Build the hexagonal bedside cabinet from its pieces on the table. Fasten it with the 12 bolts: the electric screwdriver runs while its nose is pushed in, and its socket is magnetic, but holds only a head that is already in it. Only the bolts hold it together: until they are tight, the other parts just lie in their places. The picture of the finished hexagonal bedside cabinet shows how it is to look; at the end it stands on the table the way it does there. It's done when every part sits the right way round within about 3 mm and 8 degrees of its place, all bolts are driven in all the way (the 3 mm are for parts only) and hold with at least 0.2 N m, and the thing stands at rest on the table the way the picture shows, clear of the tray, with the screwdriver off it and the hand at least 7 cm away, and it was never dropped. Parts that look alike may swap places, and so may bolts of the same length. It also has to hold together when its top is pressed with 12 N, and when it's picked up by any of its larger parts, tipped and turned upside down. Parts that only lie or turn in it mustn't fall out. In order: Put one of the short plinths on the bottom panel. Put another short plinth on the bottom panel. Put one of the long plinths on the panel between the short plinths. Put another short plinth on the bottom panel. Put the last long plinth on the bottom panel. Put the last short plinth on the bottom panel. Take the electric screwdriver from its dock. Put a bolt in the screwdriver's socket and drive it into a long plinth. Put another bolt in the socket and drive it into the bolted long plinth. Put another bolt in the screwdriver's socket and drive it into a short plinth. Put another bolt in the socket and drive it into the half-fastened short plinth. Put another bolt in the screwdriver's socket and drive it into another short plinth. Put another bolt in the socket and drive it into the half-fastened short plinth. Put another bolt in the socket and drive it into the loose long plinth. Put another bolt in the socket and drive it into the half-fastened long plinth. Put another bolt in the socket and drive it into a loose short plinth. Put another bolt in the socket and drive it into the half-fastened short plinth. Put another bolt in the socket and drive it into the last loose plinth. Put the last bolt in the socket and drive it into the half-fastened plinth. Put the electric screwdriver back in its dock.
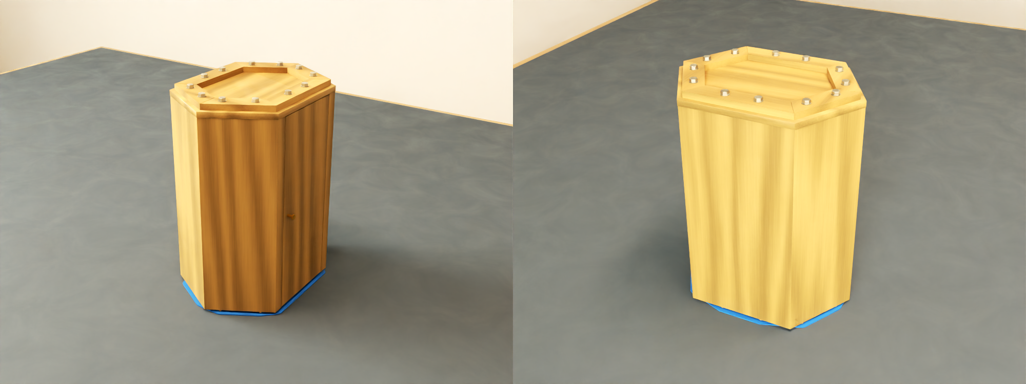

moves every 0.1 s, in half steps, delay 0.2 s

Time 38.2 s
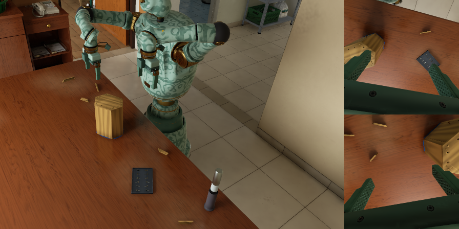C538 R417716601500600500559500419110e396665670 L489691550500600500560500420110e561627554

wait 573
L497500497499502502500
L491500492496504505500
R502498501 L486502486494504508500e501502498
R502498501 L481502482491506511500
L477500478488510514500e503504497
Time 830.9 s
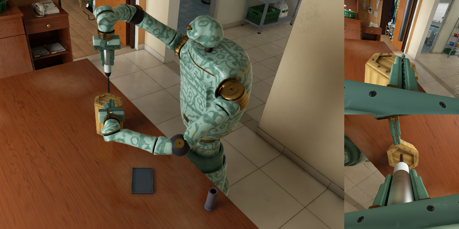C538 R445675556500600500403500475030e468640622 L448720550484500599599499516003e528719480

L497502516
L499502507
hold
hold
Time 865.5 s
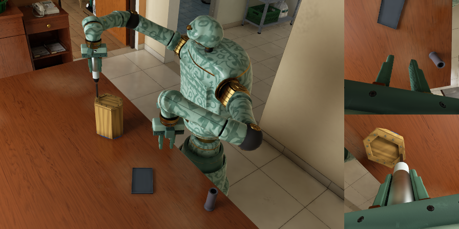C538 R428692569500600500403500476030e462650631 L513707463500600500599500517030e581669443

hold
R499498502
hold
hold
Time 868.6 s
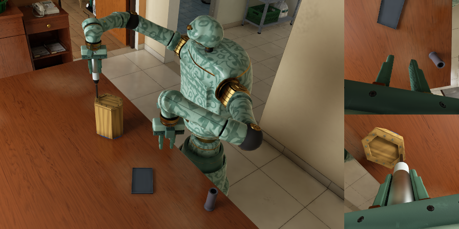C538 R428694569500600500403500476030e462652631 L513707463500600500599500517030e581669443

hold
R501508498
hold
hold
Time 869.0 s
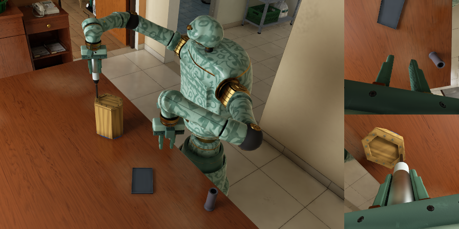C538 R428694569500600500403500476030e462652631 L513707463500600500599500517030e581669443

R500506500
hold
R502508501
hold
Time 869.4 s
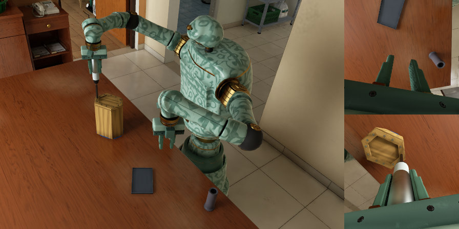C538 R428694569500600500403500476030e462652631 L513707463500600500599500517030e581669443

hold
R501508498
R500508500
R500510500
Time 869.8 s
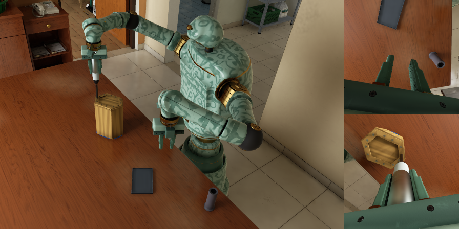C538 R428695569500600500403500476030e462652632 L513707463500600500599500517030e581669443

hold
hold
hold
R500508497
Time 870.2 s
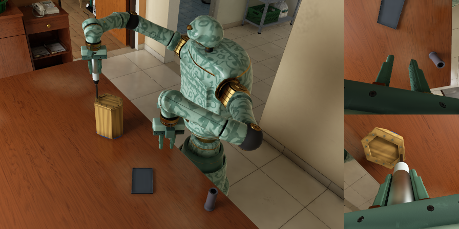C538 R428695569500600500403500476030e462652632 L513707463500600500599500517030e581669443

R501508498
hold
R500510500
R499510502
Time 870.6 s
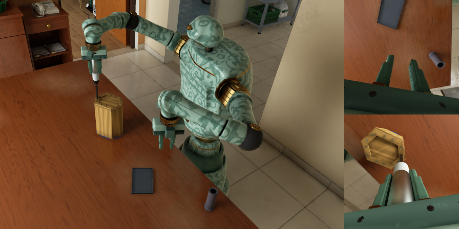C538 R428695569500600500403500476030e462652631 L513707463500600500599500517030e581669443

R500508503
hold
R502508501
hold
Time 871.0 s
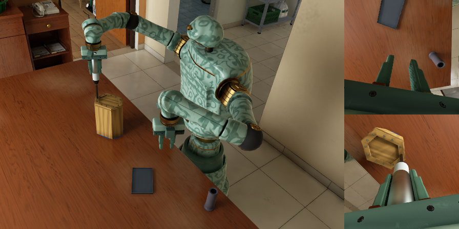C538 R428695569500600500403500476030e462652632 L513707463500600500599500517030e581669443

R502510501
hold
hold
hold
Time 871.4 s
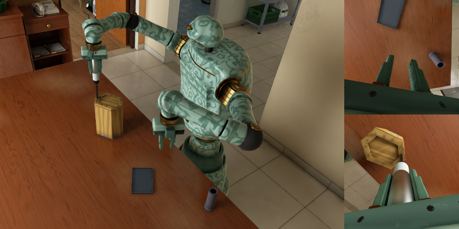C538 R428695569500600500403500475030e462652632 L513707463500600500599500517030e581669443

hold
hold
hold
hold
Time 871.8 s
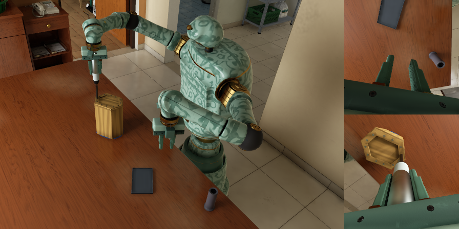C538 R428695569500600500403500475030e462652632 L513707463500600500599500517030e581669443

hold
hold
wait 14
R500502500
R502494501
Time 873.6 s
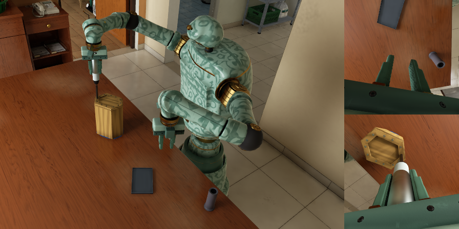C538 R428695569500600500403500475030e462652632 L513707463500600500599500517030e581669443

R502484501
R503472503
R503452503
R502440501
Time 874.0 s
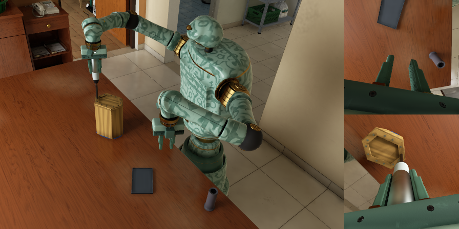C538 R427694569501600500403501476030e462652632 L513707462500600500599500517030e581669443

R500438500
R500442500
R503454500
R503468500
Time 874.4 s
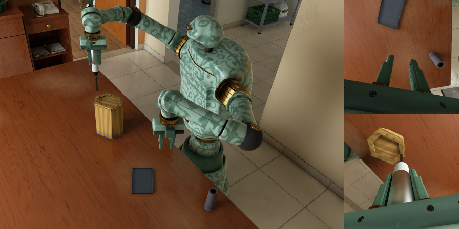C538 R428682570501600500403501476030e465645629 L513707462500600500599500517030e581669443

R503484500
R502494501
hold
hold
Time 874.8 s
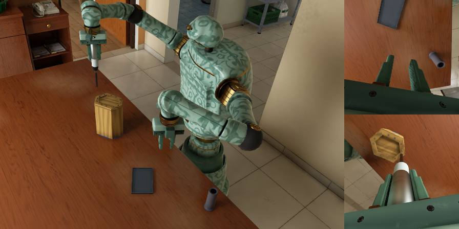C538 R428677569501600500403501476030e467642627 L513707463500600500599500517030e581669443

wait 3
B499503501
B497509504
B495516506
B493523509
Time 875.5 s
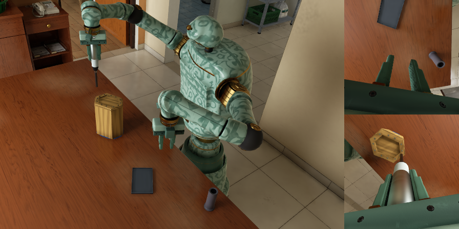C538 R428677569501600500403501475030e467642626 L514707462500600500599500517030e581669443

B492529512
B490534514
B488539515
B487543517
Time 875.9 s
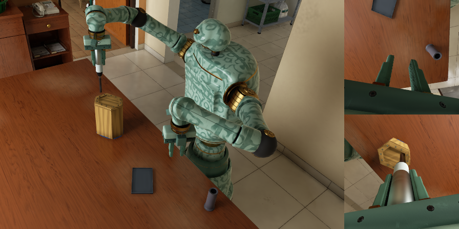C538 R436677556501600500404501472030e472642616 L525707452500600500598500520030e591669436

B486546519
B485549520
B484551520
B484551520
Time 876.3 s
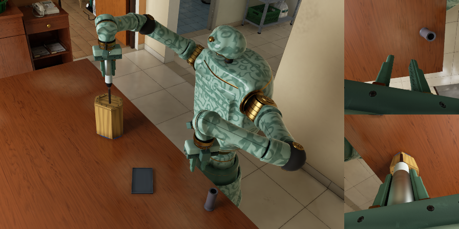C538 R450677534501600500405501468030e483642598 L545707435500600500597500525030e611669423

B484551520
B484550520
B485548519
B486544518
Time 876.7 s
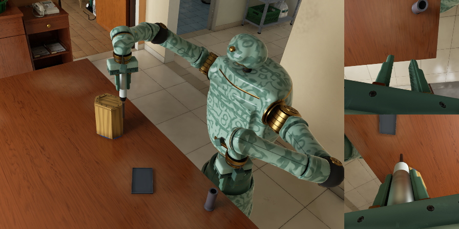C538 R469677510501600500407501462030e498642575 L569707417500600500595500531030e635669409

B488540516
B489536514
B491531512
B493525510
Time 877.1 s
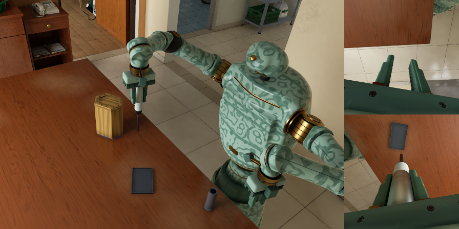C538 R486676491501600500410501457030e512642556 L590707402499600500593500535030e658669397

B495518507
B496511505
hold
hold
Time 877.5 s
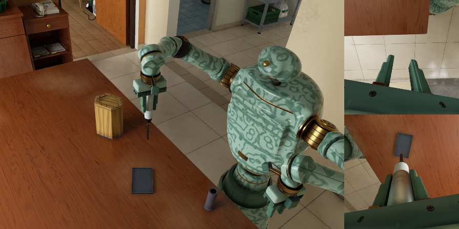C538 R495676481500600500411500455030e520642546 L602707395499600500593500538030e671669391

hold
hold
hold
hold
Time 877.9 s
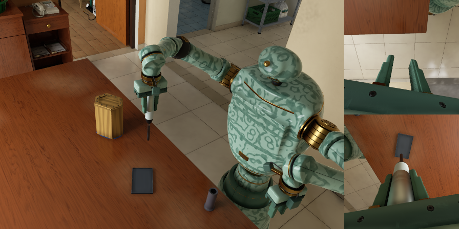C538 R495677480501600500411501455030e521642545 L602707395500600500592500538030e672669391

hold
hold
hold
hold
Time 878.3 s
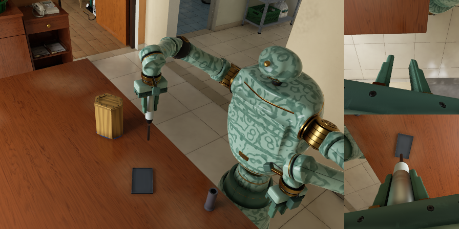C538 R495677480501600500411501455030e521642545 L602707395500600500592500538030e672669391

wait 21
R506498500
R517504496
R532512490
R557520482
R579528475
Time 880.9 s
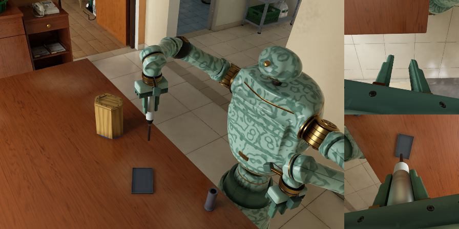C538 R497677480500600500411500455030e521642545 L602707395500600500592500538030e672669391

R591532470
R591536470
R590538471
R590538471
